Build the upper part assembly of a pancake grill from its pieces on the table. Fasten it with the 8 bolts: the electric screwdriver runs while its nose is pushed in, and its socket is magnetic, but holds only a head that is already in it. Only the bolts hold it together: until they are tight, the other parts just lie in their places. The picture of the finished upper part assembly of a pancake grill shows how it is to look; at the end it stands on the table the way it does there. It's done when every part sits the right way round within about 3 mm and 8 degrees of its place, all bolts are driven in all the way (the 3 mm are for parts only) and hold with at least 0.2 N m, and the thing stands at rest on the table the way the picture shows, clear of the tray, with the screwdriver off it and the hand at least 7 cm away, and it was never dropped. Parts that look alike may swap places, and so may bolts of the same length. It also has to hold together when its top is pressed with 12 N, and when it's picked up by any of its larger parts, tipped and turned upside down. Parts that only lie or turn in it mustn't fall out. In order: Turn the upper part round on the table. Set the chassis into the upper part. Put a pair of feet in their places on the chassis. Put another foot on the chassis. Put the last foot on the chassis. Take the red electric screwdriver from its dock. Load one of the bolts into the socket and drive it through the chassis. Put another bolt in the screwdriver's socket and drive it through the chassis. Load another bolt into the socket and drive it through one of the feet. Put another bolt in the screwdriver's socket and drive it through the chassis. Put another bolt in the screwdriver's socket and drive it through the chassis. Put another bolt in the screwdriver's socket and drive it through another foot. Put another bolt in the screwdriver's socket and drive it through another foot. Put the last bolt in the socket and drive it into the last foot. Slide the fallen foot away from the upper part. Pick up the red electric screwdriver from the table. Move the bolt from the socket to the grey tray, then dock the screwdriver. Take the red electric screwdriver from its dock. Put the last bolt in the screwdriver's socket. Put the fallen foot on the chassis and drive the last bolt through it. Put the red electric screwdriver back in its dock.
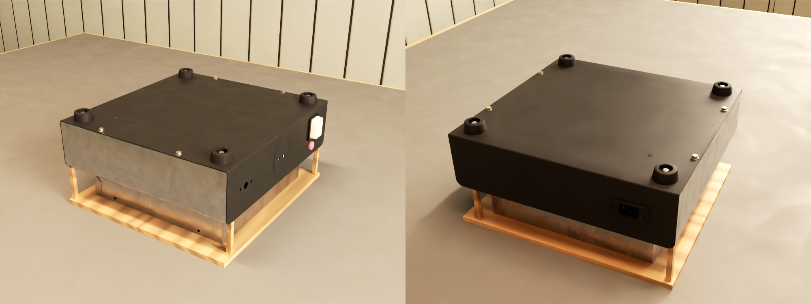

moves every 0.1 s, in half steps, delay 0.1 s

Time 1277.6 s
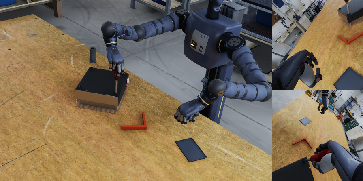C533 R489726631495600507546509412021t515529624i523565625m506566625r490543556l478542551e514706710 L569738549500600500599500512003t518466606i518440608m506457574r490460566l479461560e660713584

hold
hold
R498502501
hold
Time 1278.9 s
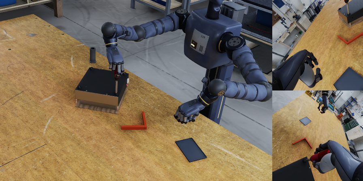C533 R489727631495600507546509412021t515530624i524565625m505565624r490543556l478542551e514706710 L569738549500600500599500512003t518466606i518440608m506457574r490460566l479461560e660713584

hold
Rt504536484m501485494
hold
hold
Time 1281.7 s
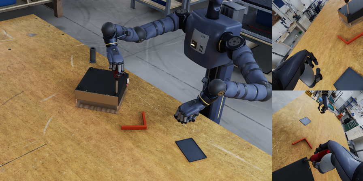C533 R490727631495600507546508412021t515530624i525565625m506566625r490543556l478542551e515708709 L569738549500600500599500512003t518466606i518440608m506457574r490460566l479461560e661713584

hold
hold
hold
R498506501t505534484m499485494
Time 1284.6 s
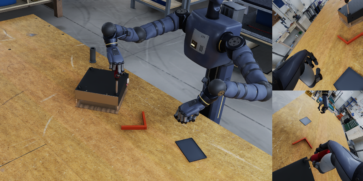C533 R490727631495600507546508412021t516530624i524565625m505565625r490543556l478542551e515708709 L569738549500600500599500512003t518466606i518440608m506457574r490460566l479461560e661713584

R498508499
hold
hold
hold
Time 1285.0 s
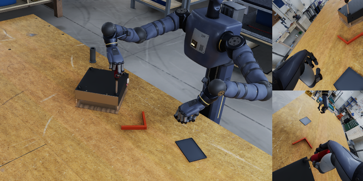C533 R490727631495600507546508412021t515530624i524565625m505565625r490543556l478542551e515708708 L569738549500600500599500512003t518466606i518440608m506457574r490460566l479461560e661712584

hold
hold
hold
R498506499
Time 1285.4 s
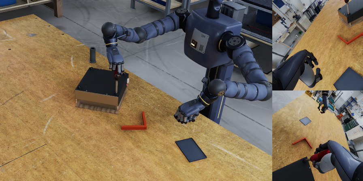C533 R490727631495600507546508412021t515530624i524565625m505565625r490543556l478542551e515708708 L569738549500600500599500512003t518466606i518440608m506457574r490460566l479461560e661712584

hold
hold
hold
hold
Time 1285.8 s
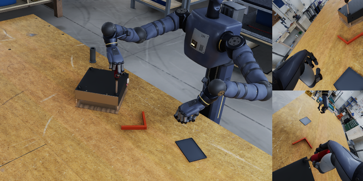C533 R490727631495600507546509412021t515530624i524565625m505565625r490543556l478542551e515708708 L569738549500600500599500512003t518466606i518440608m506457574r490460566l479461560e661712584

R498506501t504534485
R498504501t504533485i497483494m501486494
R498500501t504532486i497484494
R498500499m500487495
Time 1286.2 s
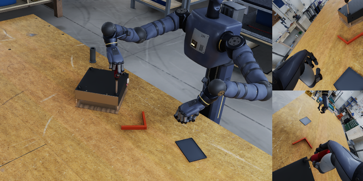C533 R489726631495600507546509412021t515530624i524565625m506565625r490543556l478542551e515708708 L569738549500600500599500512003t518466606i518440608m506457574r490460566l479461560e661712584

R500500500t503531487i497484495
hold
Rt503532487
hold
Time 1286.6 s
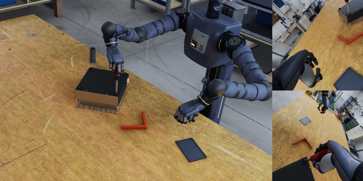C533 R490726631495600507546509412021t516530624i524566625m506566625r490543556l478542551e515707708 L569738549500600500599500512003t518466606i518440608m506457574r490460566l479461560e661712584

hold
Rt503531487
hold
Rt503533485i497483494m500486494
R498506499t504535484i497482494m500485494
R498510499
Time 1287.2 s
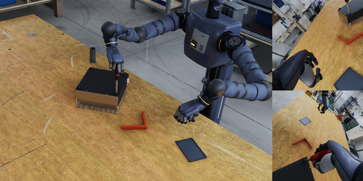C533 R489726631495600507546509411021t516530624i523566625m506565625r490543556l478542551e515707708 L569738549500600500599500512003t518466606i518440608m506457574r490460566l479461560e661712584

R500512500
R500512500
hold
hold
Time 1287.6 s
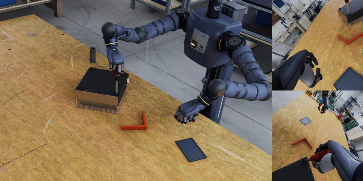C533 R490727631495600507546508412021t516530624i523566625m506566625r490543556l478542551e515708708 L569738549500600500599500512003t518466606i518440608m506457574r490460566l479461560e661712584

R498508501
hold
hold
hold
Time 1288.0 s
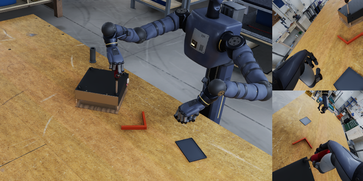C533 R490727631495600507546508412021t516530624i523566625m506566625r490543556l478542551e515708708 L569738549500600500599500512003t518466606i518440608m506457574r490460566l479461560e661712584

hold
hold
Re505508495
hold
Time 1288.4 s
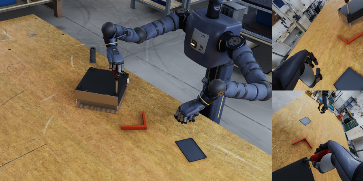C533 R490727631495600507546508412021t516530624i523566625m506566625r490543556l478542551e515708708 L569738549500600500599500512003t518466606i518440608m506457574r490460566l479461560e661712584

R498508499
hold
hold
hold
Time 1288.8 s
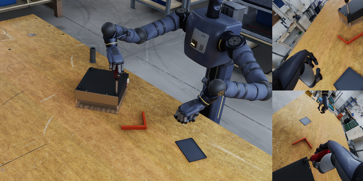C533 R490727631495600507546508412021t516530624i523566625m506566625r490543556l478542551e516709708 L569738549500600500599500512003t518466606i518440608m506457574r490460566l479461560e661712584

Rt503536484
R498506501
hold
hold
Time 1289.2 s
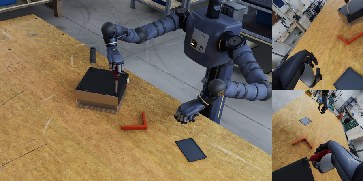C533 R490727631495600507546508412021t515530624i523566625m506566625r490543556l478542551e516709708 L569738549500600500599500512003t518466606i518440608m506457574r490460566l479461560e661712584

hold
hold
hold
hold
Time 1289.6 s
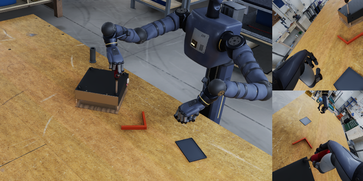C533 R490727631495600507546508412021t515530624i523566625m506566625r490543556l478542551e516709708 L569738549500600500599500512003t518466606i518440608m506457574r490460566l479461560e661712584

Rt503534484i498483494
R498504499t503533485m500486494
R498500499t503533486i498484495e495498505
Rt503532486 Le498504499
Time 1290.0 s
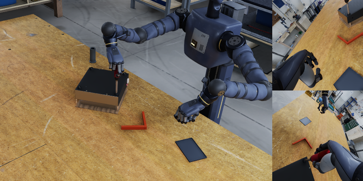C533 R490726631495600507546508412021t515529624i523566625m507566625r490543556l478542551e516708707 L569738549500600500599500512003t518466606i518440608m506457574r490460566l479461560e661712584

R498502501m499487495
hold
hold
Rt503531487
